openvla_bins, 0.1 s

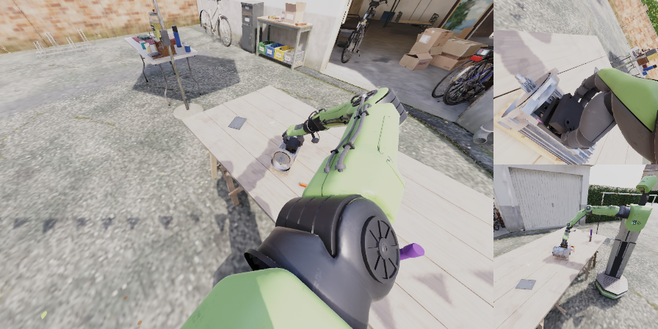R 243 -113 863, 17 45 88, -89 -32 33, 52, tips 15 13 124, 24 80 125, 6 80 125, -10 43 56. Base. Head -48 50. Camera 780, 0 -64 -77

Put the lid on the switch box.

128 129 127 127 127 129 99 128 128 128 128 128 128 128 128 128 128 128 128 128 128 128 128 128
